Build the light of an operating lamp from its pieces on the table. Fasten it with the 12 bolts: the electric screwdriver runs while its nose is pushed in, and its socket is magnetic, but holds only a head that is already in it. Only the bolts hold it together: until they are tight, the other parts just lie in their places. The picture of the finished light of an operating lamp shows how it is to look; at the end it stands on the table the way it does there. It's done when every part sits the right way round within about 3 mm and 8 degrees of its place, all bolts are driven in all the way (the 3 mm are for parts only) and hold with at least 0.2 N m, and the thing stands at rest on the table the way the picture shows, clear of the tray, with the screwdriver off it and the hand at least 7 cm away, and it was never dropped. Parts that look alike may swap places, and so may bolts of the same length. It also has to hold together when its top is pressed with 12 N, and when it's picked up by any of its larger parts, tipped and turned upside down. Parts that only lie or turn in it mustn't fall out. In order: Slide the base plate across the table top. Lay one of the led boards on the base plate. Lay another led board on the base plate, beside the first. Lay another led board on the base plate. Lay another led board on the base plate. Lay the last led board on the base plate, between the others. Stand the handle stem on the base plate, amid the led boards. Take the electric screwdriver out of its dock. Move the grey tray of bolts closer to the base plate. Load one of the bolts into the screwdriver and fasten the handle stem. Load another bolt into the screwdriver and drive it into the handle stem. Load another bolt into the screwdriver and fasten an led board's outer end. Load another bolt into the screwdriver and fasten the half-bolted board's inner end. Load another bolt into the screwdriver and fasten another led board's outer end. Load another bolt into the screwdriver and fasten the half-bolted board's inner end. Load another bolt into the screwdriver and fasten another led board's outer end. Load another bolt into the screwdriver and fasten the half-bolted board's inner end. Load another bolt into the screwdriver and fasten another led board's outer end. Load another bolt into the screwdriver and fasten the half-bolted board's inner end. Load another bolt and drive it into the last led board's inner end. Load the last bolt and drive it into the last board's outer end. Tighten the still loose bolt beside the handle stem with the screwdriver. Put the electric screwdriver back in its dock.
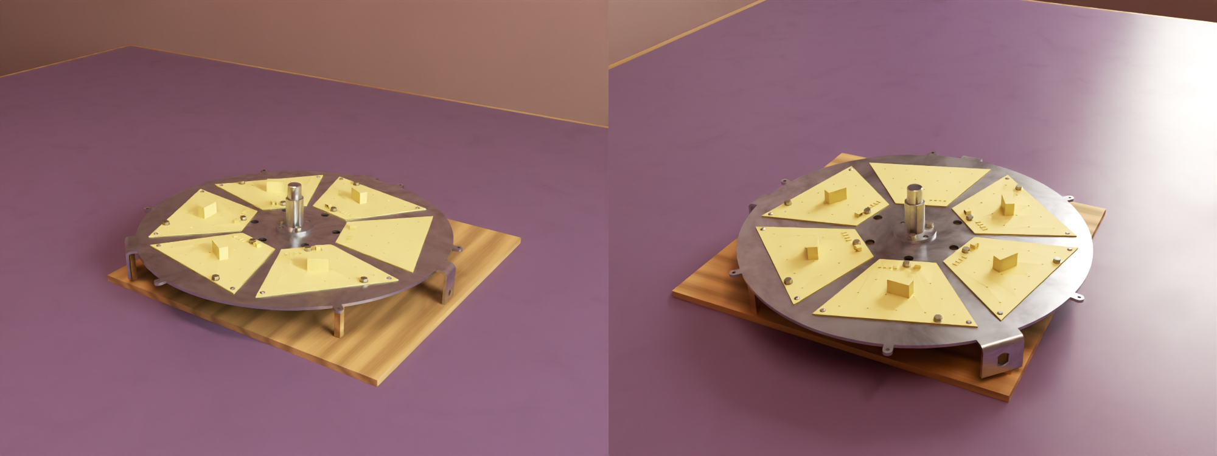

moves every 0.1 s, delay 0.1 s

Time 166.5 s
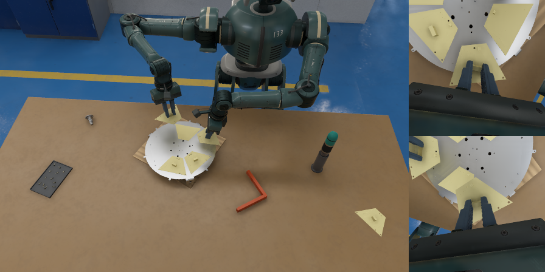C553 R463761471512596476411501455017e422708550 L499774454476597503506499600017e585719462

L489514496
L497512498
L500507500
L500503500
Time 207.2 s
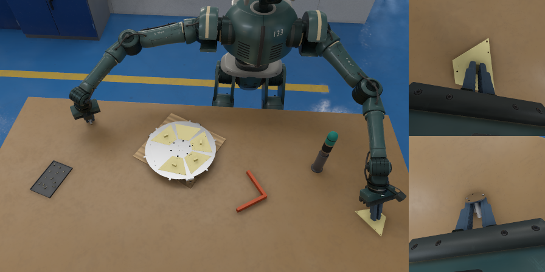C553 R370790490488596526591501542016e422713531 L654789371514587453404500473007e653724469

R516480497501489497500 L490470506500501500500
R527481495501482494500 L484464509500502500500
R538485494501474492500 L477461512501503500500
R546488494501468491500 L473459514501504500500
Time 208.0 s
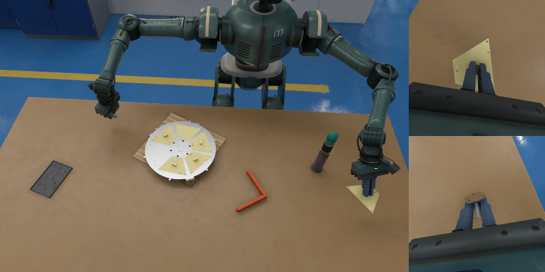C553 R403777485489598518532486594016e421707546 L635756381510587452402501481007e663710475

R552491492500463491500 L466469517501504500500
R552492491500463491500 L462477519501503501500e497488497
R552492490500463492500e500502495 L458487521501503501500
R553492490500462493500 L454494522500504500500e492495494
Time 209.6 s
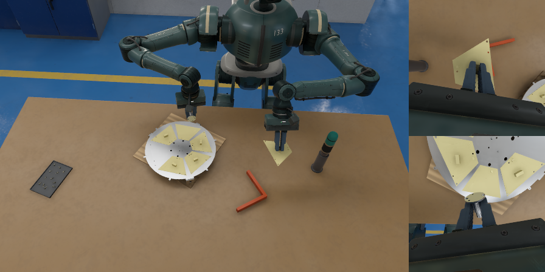C553 R487762469499600499404499474016e427711512 L561748420500587451400501502007e635705460

R513498497499491499500 L470529516500503500500
R505499499 L473529513500503500500
L480525510
L487518506500502500500
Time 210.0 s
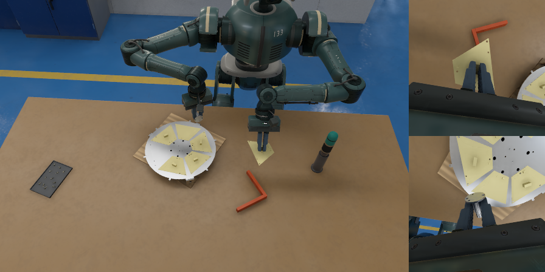C553 R491761469500600498406500466016e428711510 L550760426498587451400501505007e626711457

L493510503
hold
hold
hold
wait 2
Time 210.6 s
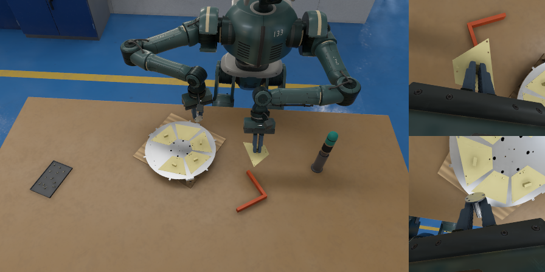C553 R490761469500600498406500466016e428711510 L548763427498587451400501507007e624712457

hold
B500497500
B499492500
B499487500
B498482500
B498478500
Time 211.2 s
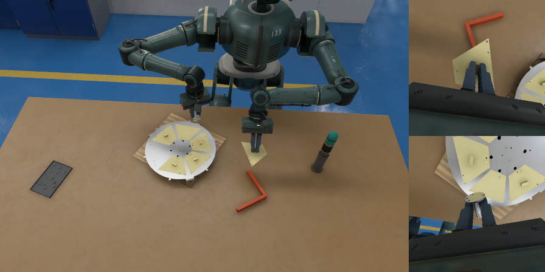C553 R487761469500600498406500466016e423711510 L544763427498587451400501507007e620712458

B497474500
B497471499
B497467499
B497465500
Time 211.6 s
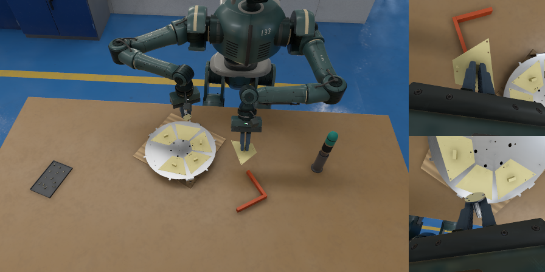C553 R475761471500600498406500466016e411711513 L533763429498587451400501507007e607712460

B496463500
B496463500
B496463499
B496463499
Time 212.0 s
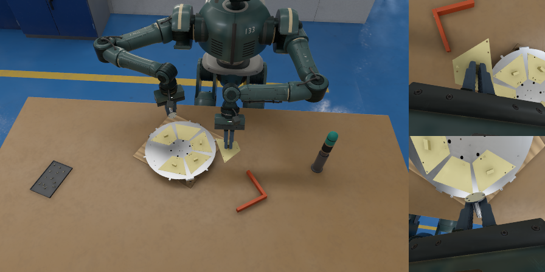C553 R459761474500600498406500466016e395711516 L517763432498587451400501507007e591712463

B496463500
B497464500
B497467500
L500500500 B497471499
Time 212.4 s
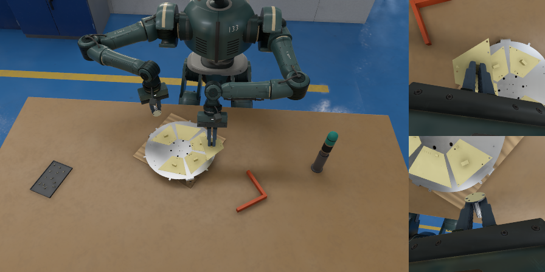C553 R444761477500600498406500466016e380711518 L501763435498587451400501507007e576712465

B497474500
B498477500
B498481500
B499486499
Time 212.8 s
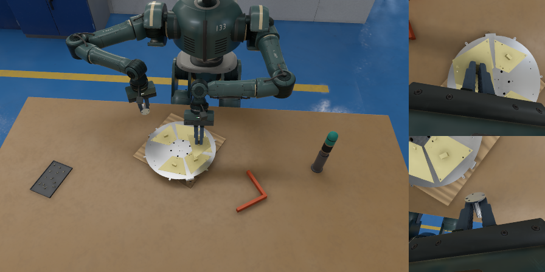C553 R433761479500600498406500466016e370711520 L490763437498587451400501507007e566712467

B499491500
hold
hold
hold
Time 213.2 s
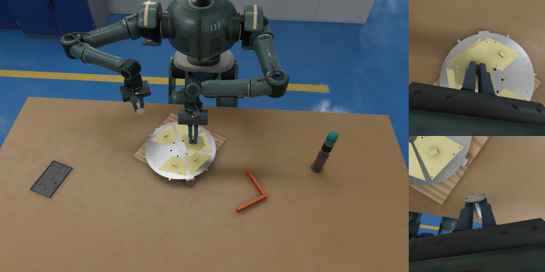C553 R430761479500600498406500466016e368711521 L487763437498587451400501507007e564712467

hold
hold
hold
hold
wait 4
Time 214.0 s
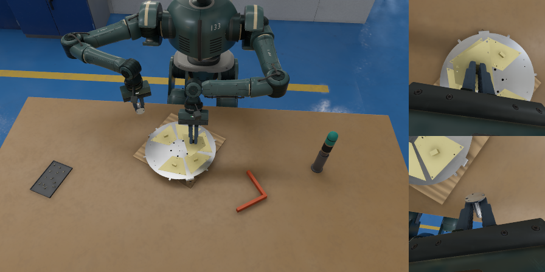C553 R430761479500600498406500466016e368711521 L487763437497587451400501507007e564712467

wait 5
R496500500 L496501500
R491500501 L491503501
R483500503 L482505502
R474500506 L473508502
R465500507 L464510502
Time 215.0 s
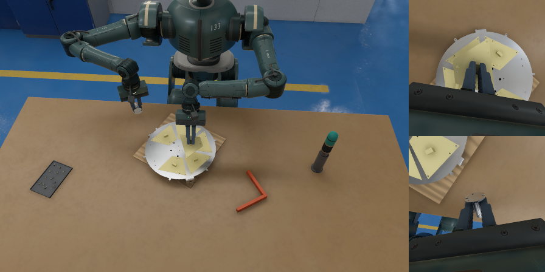C553 R425761480500600498406500466016e365710528 L482764438498587451400501507007e557714467

R459501507501500500500 L459511502
R460501506 L457512502
R465501506 L457512503
R474501504 L461514503499500501500
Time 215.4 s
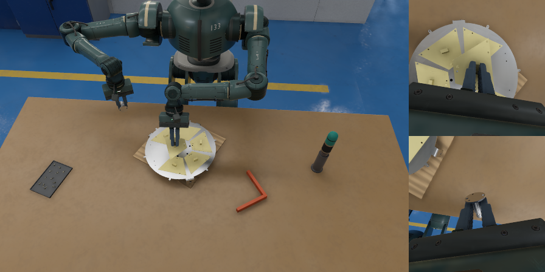C553 R408761483500600499406500466016e362709543 L464769439498587451400501507007e538717468

R483501503 L468516503
R492501501 L479516501
L488516500
R500500500 L495513500
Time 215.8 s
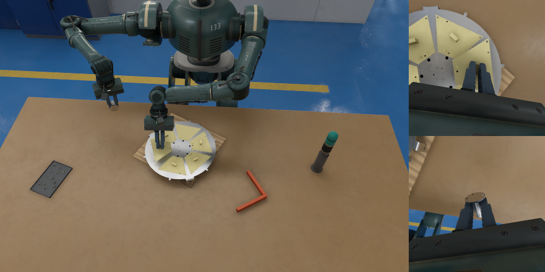C553 R402762484500600499406500466016e361708547 L452776440498587451400501507007e528720472

L499509500500500500500
L501505500
hold
L500501500
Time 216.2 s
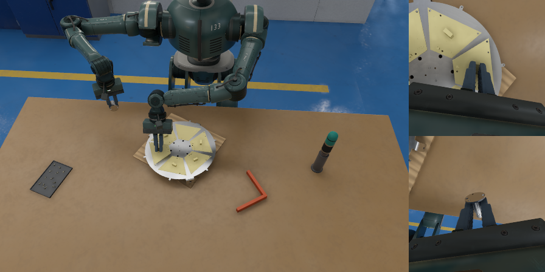C553 R402762484500600499406500466016e361708547 L452779440498587451400501507007e528722472

hold
hold
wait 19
L500502500
L500505500500499500500
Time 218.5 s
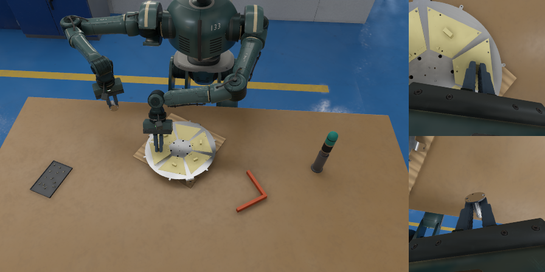C553 R402762484500600499406500466016e361708547 L452780440498587451400501507007e528722472

L500506499
L500505499500499500500
L501503499
L500502499
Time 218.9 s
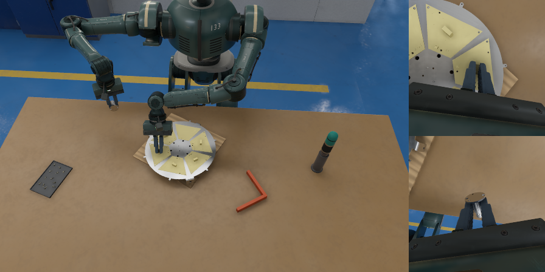C553 R402762484500600499406500466016e361708547 L452782439498587451400501505007e527723473

L500501499
L501501501
L500501501
L499501500
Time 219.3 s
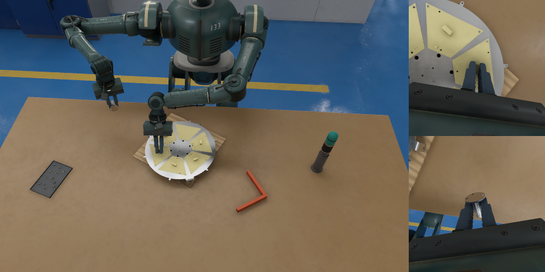C553 R402762484500600499406500466016e361708547 L452782439498587451400501505007e527723473

L499501499
L500500499
L501500500
L500501501
L499501501
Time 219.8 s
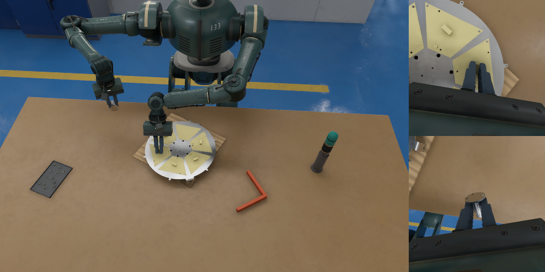C553 R402762484500600499406500466016e361708547 L452782439498587451400501505007e527723473

L499501500
L500502499
L500503499
L500504500
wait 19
L500503500
hold
L500502500
L500501500
hold
L500500500500500500515
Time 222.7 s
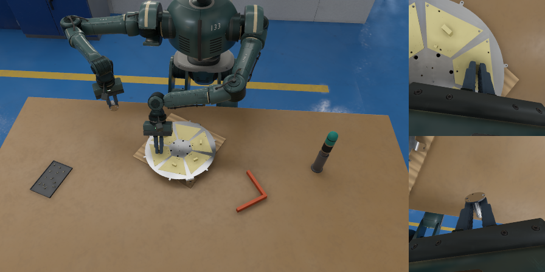C553 R402762484500600499406500466016e361708547 L452782439498587451400501505007e527723473

L500500500500500500514
hold
hold
R501500500
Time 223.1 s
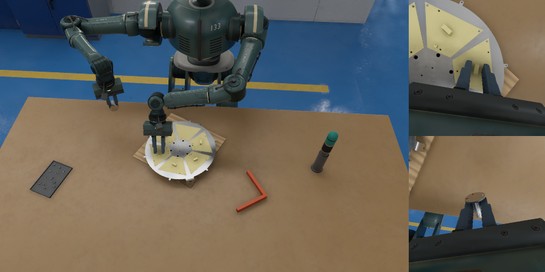C553 R402762484500600499406500466016e361708547 L452782439498587451400501505021e527723473

R504500499500502498500
R509499497500506496500
R519499495500513493500
R529498492500519490500 L500498500
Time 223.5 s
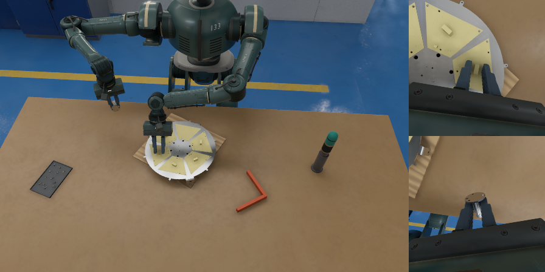C553 R406762483506600498403505476016e361709545 L452782439498587451400501505021e527723473

R538497490500525486500 L500492500
R544497488502529484500 L501485501501499501509
R547496488504530482500 L505477503502496504500
R549496487506530481500e504502482 L510472505504492508500
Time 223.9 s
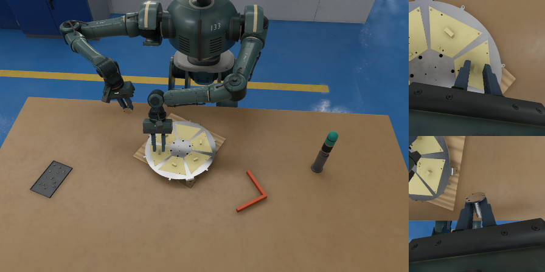C553 R425760478527596495405527516016e362710538 L453776440497588452400498503030e529721472

R549496487508530481500 L519470508508486512500
R549496487510530481500 L527471512512481517500
R549496488512529480500 L533473515515476519500
R548496489513528480500e506506481 L537471516517473520500
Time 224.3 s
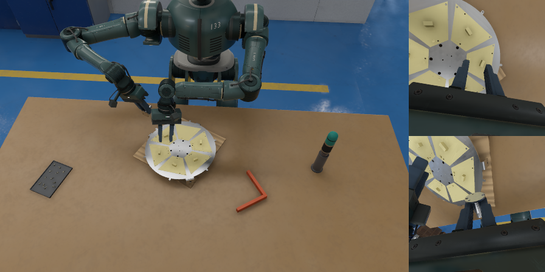C553 R446759473550586491432545558016e365713529 L463763444488592464406477475030e545719468

R546496489515526480500 L538471517519471519500e547509500
R546494488517525480500e509509479 L538470517520471518500
R546494488519524479500 L537470517521471516500
R547496488520523479500 L538474518523471514500
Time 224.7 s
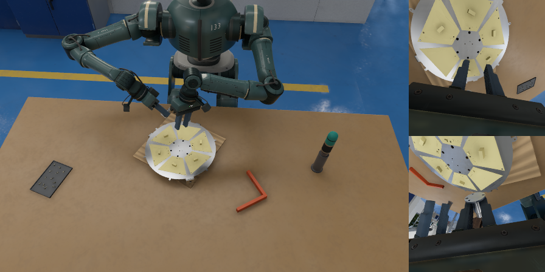C553 R467756468570571488473541587016e369716520 L478750451473595482434469432030e564724469

R546494487521521479500 L538471518524471513500
R544495488522519480500 L536472518524473511500
R540496490521516481500 L528480515521477508500
R534497491518512484500 L519491512518481506500
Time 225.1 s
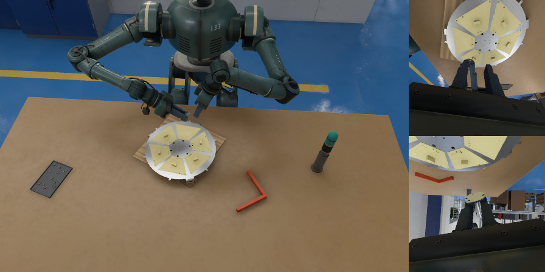C553 R486753463585551486508514599016e375723511 L493738457461592500470487405030e578726473

R524498494513508489500 L509502509512488504500
R515498496508505493500 L501509505507494502500
R506499498 L497510503
L496508501501499500500
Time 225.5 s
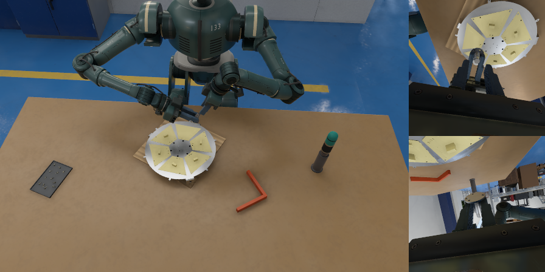C553 R494752461589543485517499599016e379726507 L495741460457590506482498402030e581730475

R500500500 L497505500
R500500500500500500500
hold
hold
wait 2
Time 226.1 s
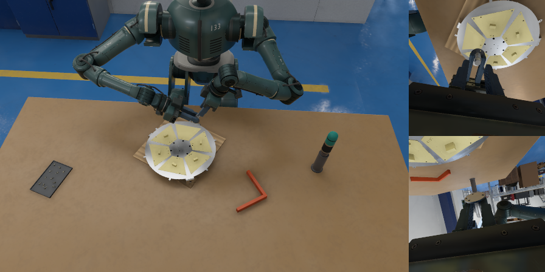C553 R493752461589543485517499599016e379726507 L494742460457590506483498402030e581730475

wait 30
L500501500
L498504500
L496507501
L494510501
L494512500
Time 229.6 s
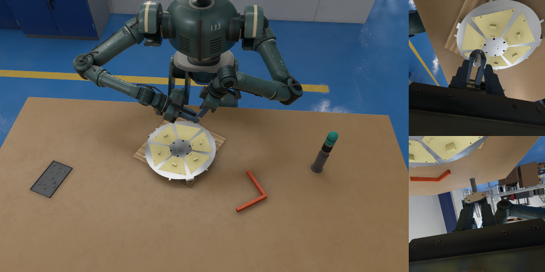C553 R493752461589543485517499599016e379726507 L493745460457590506483498402030e580732476

L495511499
L496507500
L498503500
hold
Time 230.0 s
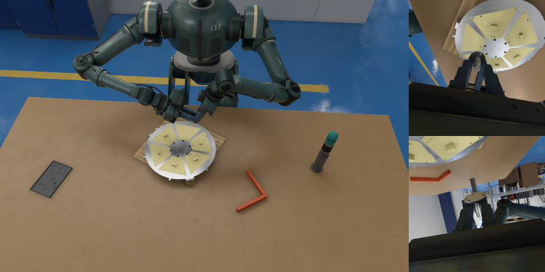C553 R493752461589543485517499599016e379726507 L491748460457590506483498402030e579733476

hold
L500500500500500500477
hold
hold
hold
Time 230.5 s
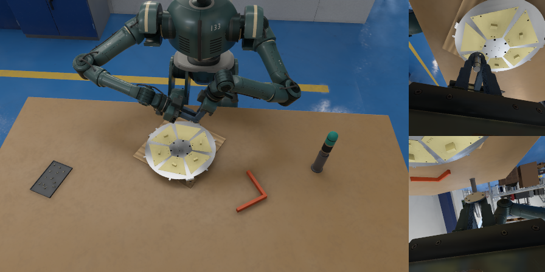C553 R493752461589543485517499599016e379726507 L491748460457590506483498402015e579733476

hold
hold
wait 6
R500500500500500500524
hold
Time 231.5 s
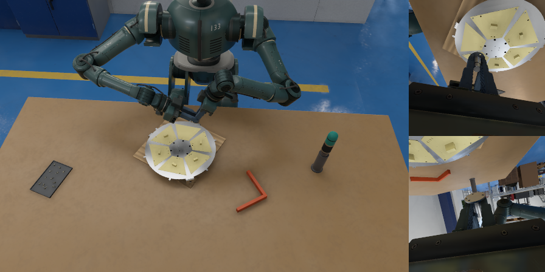C553 R493752461589543485517499599020e379726507 L491748460457590506483498402014e579733476

hold
hold
hold
hold
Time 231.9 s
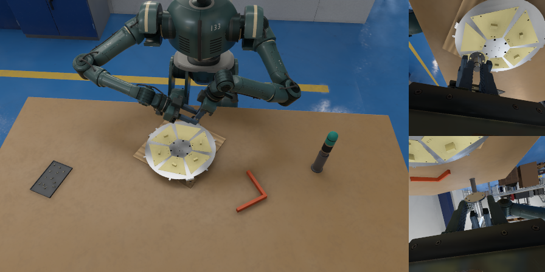C553 R493752461589543485517499599040e379726507 L491748460457590506483498402014e579733476

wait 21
R498499500
R495498501
R489495503
R482492504499500501500
R475492505496498503500
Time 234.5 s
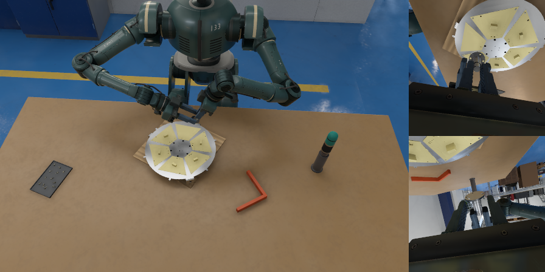C553 R490751462589543485517499599040e376725511 L491748460457590506483498402014e579733476

R472494506491495507500 L500499500499501500500
R471498507487491512500 L500499500498505500500
R472503507482487517500 L499500499495512500500
R472507508478484519500 L497500498491520499500
